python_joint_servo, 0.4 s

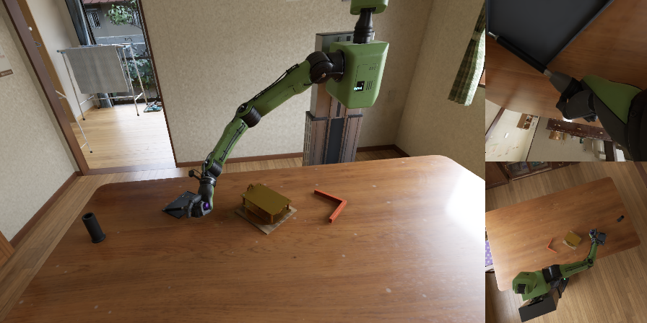R joints -16 58 49 22 -100, 405 -718 828, 88 -44 20, 29 15 -95, 0, tips 35 63 103, 20 37 69, 5 36 68, -9 32 63. Torso joints 687. Base. Camera 1108 -551 1440, -86 4 -51, 8 99 -6
arm.servo_j([-0.272, 1.019, 0.864, 0.391, -1.737])
arm.gripper.move(0.000)
arm.move_thumb(0.035, 0.063, 0.103)
arm.move_index(0.020, 0.037, 0.069)
arm.move_middle(0.005, 0.036, 0.068)
arm.move_ring(-0.009, 0.032, 0.063)
torso.move(0.687)
base.move(0.000, 0.000, 0.000)

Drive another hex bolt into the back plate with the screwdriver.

arm.servo_j([-0.260, 1.018, 0.832, 0.424, -1.734])
arm.move_thumb(0.034, 0.066, 0.102)
arm.move_index(0.021, 0.046, 0.057)
arm.move_middle(0.005, 0.047, 0.059)
arm.move_ring(-0.010, 0.044, 0.053)
